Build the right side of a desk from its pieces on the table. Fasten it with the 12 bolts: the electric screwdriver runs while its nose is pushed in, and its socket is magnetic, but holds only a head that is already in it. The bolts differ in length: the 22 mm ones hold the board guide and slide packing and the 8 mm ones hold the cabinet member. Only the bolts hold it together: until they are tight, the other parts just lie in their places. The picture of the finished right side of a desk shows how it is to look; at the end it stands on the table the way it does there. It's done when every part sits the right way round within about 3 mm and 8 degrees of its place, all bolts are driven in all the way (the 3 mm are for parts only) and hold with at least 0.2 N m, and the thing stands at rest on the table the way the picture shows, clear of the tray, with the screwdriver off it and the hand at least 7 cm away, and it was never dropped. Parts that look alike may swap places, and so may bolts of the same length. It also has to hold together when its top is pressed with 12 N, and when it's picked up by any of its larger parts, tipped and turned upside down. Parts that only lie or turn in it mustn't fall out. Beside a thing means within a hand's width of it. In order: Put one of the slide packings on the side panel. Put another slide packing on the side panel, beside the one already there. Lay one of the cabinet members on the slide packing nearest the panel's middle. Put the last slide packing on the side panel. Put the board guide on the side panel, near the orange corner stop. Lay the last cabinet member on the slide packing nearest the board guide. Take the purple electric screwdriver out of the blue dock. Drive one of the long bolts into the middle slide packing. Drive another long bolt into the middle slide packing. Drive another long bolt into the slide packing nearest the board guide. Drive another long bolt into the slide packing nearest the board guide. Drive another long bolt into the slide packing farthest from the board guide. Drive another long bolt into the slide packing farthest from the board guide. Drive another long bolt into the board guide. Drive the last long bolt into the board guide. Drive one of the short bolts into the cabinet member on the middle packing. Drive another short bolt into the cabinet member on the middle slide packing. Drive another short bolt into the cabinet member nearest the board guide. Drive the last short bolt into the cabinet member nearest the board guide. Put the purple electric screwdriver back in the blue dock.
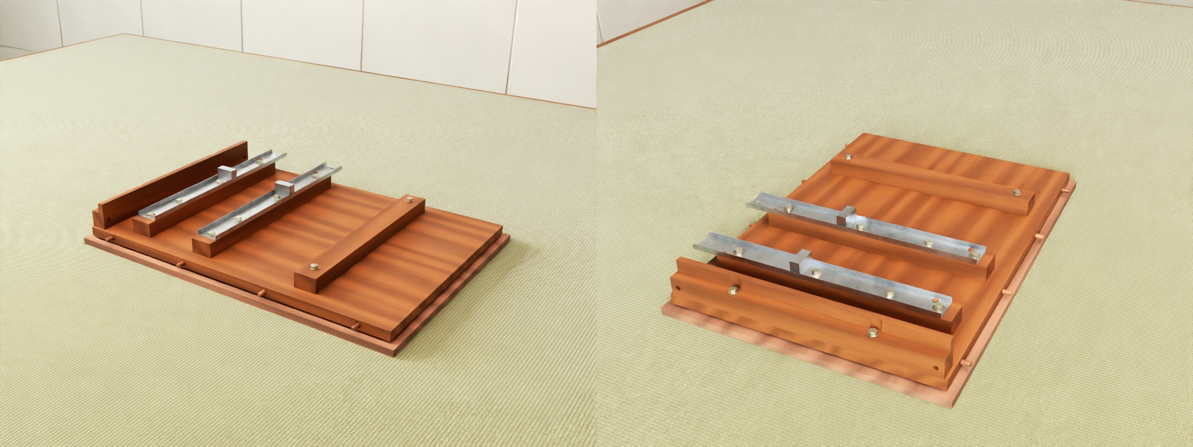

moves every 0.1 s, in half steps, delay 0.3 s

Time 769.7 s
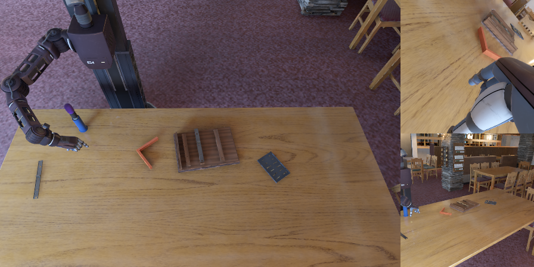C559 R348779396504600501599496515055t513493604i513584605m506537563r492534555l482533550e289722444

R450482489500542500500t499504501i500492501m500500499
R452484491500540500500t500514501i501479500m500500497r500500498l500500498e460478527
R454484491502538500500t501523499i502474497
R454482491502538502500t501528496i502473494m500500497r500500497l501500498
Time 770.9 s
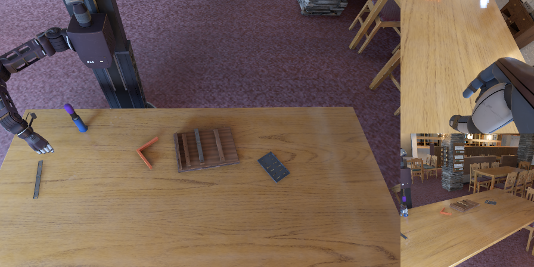C559 R319770389502600500579499439017t513519605i513560605m506537562r492534555l482533549e268711459

R454484489500538502500i500499500
R454482489500540502500
R454482489500540502500
R452482489500542502500e492482512
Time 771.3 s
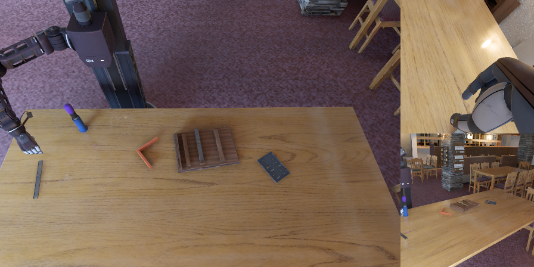C559 R309767386502600500558499419013t513522605i513557606m506537562r492534555l482533550e265708462

R452484489502540502500
R458484491502536502500
R466484493500530502500
R478490496500520502500
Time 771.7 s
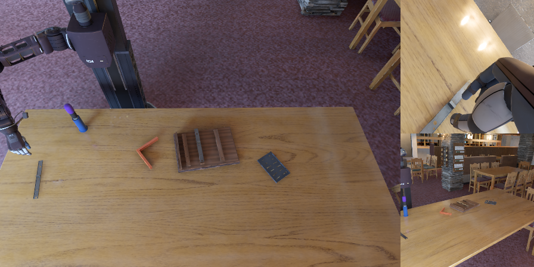C559 R299764383501600501534500406012t513522605i513557606m506537563r492534555l482533550e264705465

R486494498500514500500
R494498500
R498498500
hold
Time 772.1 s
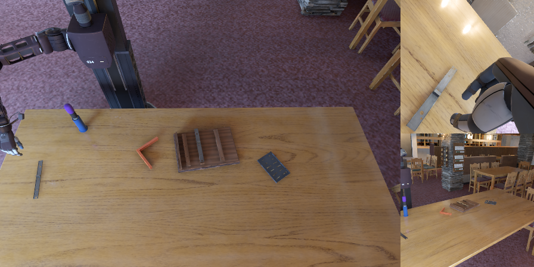C559 R294763382501600501522501402012t513522605i513557606m506537563r492534555l482533550e263703465

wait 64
R504502500
R506510494
R510524484i500499500
R516542472
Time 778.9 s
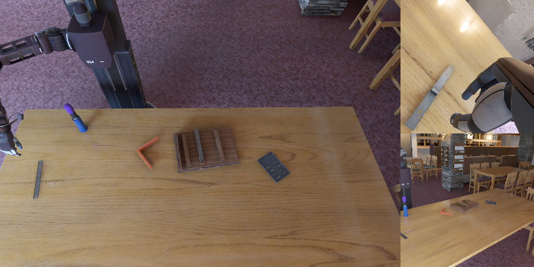C559 R294762382501600501521501402012t513522605i513557606m506537563r492534555l482533550e263703465

R521560462t500501500
R525572454
R527576450498500502500
R525576452
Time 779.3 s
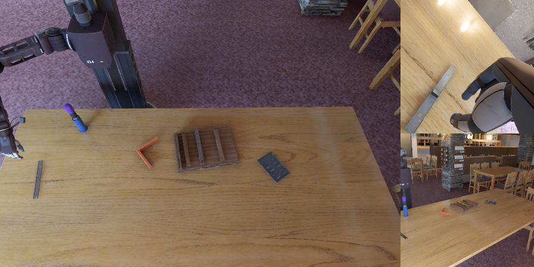C559 R296769378501600501521501402012t513522605i513556606m506537563r492534555l482533550e268707460

R521572460
R516566472
R512554482
R506542492e526526488
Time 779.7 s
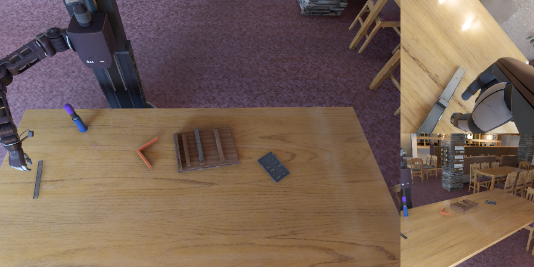C559 R301784369500600501521501402011t513523605i513556606m506537563r492534555l482533550e278716450

R502528498
R500516502
hold
R502500502
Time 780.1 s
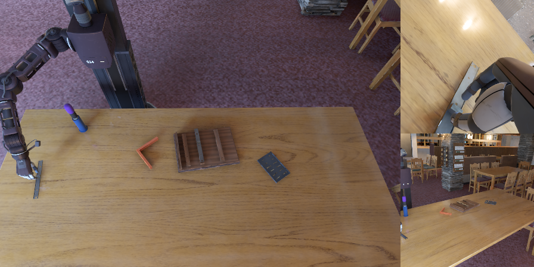C559 R302794365500600501521501402011t513523605i513556606m506537563r492534555l482533550e284722447

hold
hold
hold
hold
hold
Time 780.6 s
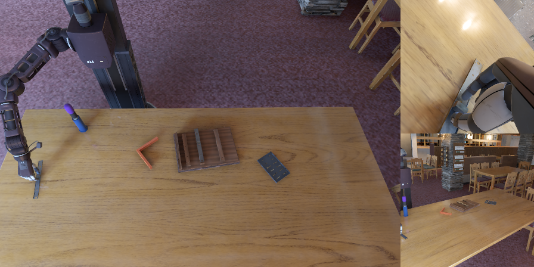C559 R302796365500600501521500402011t513523605i513556606m506537563r492534555l482533550e284723447

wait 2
R502500502
R502504502
R502506502
R502506502
R500506502
R502498502
hold
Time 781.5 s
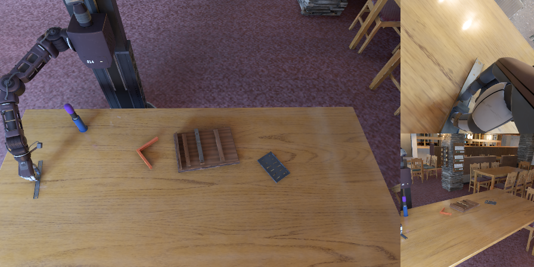C559 R302796365500600500521500402011t513523605i513556606m506537563r492534555l482533550e285724447

Ri500499500
hold
hold
hold
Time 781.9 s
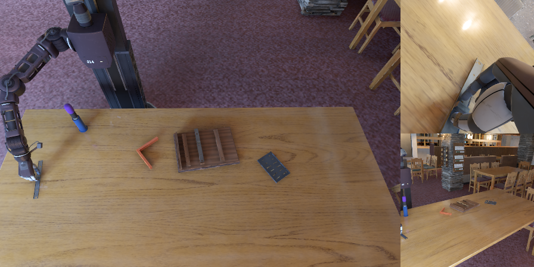C559 R302796365500600500521500402011t513523605i513555606m506537563r492534555l482533550e285724447

R500498504
hold
R500496502t500505500i500494500
R502496502
Rt500505500i501493500
Rt500505500i501493500
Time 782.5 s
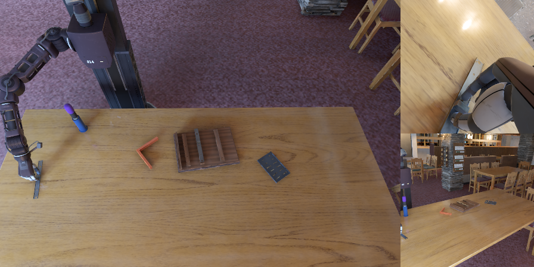C559 R302796365500600501521500402007t513525605i513552606m506537563r492534555l482533550e284723447

Rt500505500i501494500
Rt500505500i501495499
Rt500502499i501495498m500500499
Rr500500499l500500499
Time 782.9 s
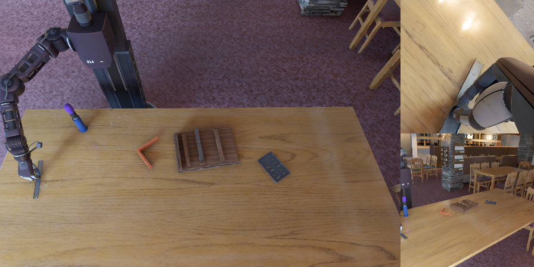C559 R302796365500600500521500402000t513529605i514547607m506537563r492534555l482533550e284723447

Rm500500498
hold
hold
hold
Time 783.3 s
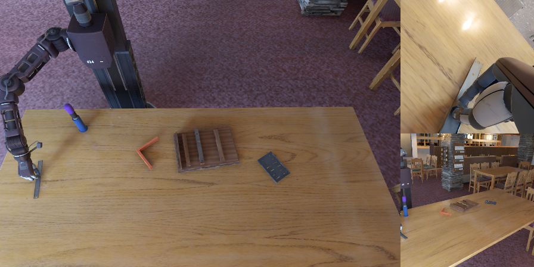C559 R302796365500600501521500402000t513528605i514546606m506537561r492534554l482533549e284723447

Rr499500499
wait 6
R502496502
R502490502
R502476502
R502460502
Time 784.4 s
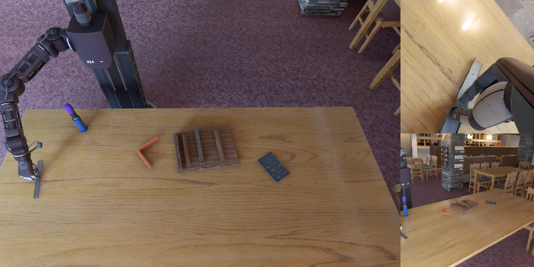C559 R302796365500600501521500402000t513528605i514546606m506537560r491534553l482533549e284723447

R502446502
R502440502
R502446502
R502460502
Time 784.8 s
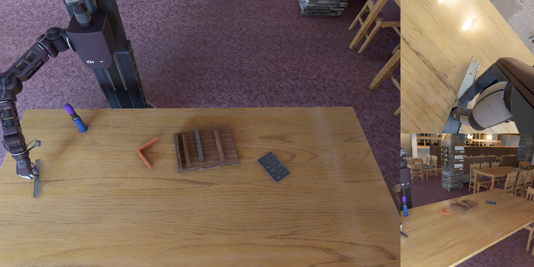C559 R302790365500600500521500402000t513528605i514546606m506537560r491534553l482533549e282719448

R502478502
R502490502
hold
hold
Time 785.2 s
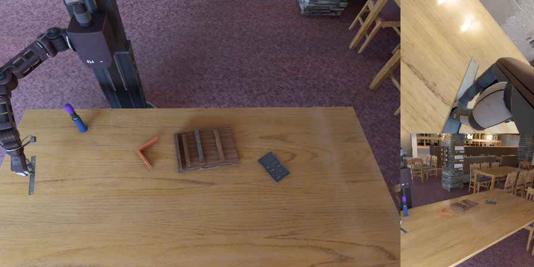C559 R302782365500600500521500402000t513528605i514546606m506537560r491534553l482533549e280715449

R502498502t501503499
hold
B500503500
B499509500
B498517500
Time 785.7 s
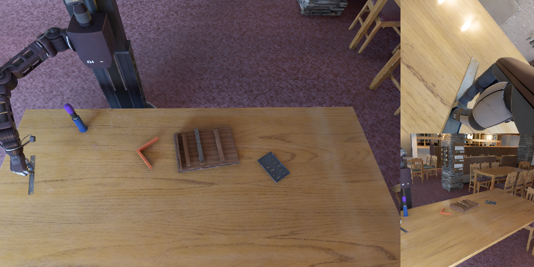C559 R302781365500600501521500402000t513528605i514546606m506537560r491534553l482533549e280715449

B497526500
B497534500
B497541499
B496547499
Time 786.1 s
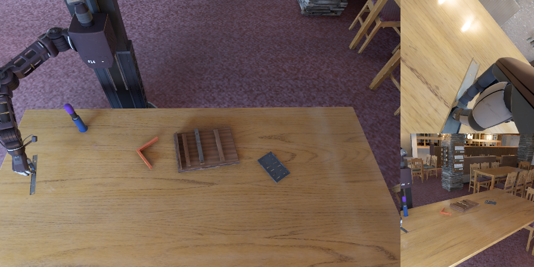C559 R307782366500600501521500402000t513528604i514546606m506537560r491534553l482533549e286715450

B495553499
B494558500
B494562500
B494566499
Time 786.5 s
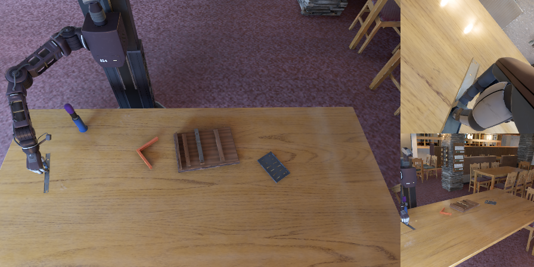C559 R325782368500600501521501402000t513528604i514546606m506537560r491534553l482533549e306715453

B494569499
B493572499
B493573500
B493573500
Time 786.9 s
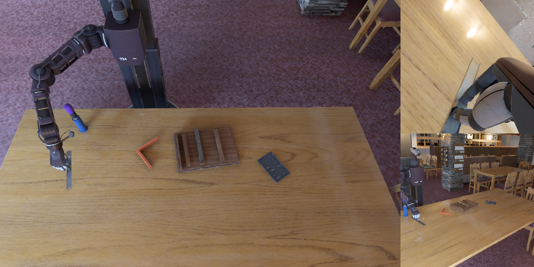C559 R351781372500600500520500402000t513528604i514546606m506537560r491534553l482533549e333715457

B493572499
B493570499
B493569499
B494565500
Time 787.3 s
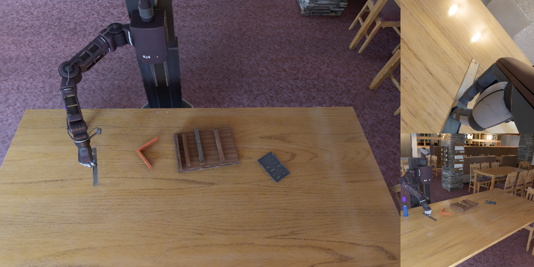C559 R385781377500600500520500402000t513528604i514546606m506537560r491534553l482533549e363715461

B495561500
B495555499
B495551499
B496544499
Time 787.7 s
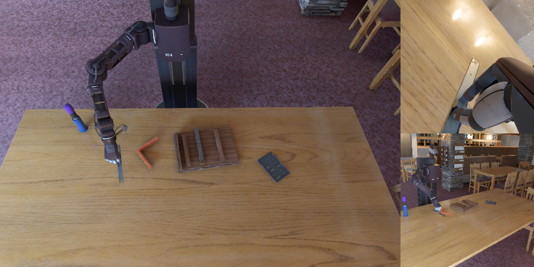C559 R410781381500600500520500402000t513528604i514546606m506537560r491534553l482533549e391715465

B497537500
B497530500
B497523500
B498514500
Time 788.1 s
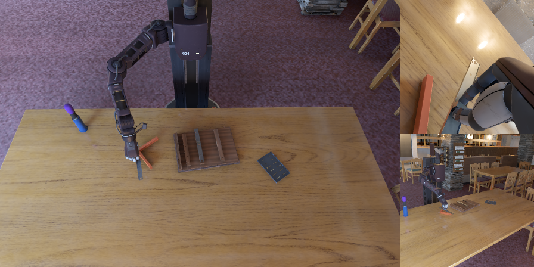C559 R430781384500600500520500402000t513528604i514546606m506537560r491534553l482533549e410715468

B500506500
hold
hold
hold
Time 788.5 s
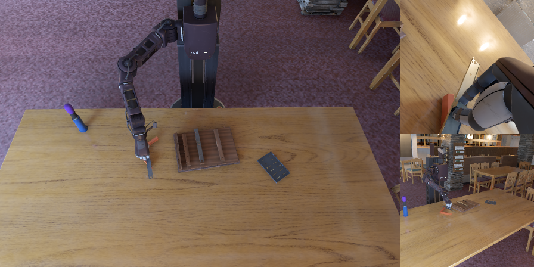C559 R439781385500600500520500402000t513528604i514546606m506537560r491534553l482533549e417715469

hold
hold
hold
hold
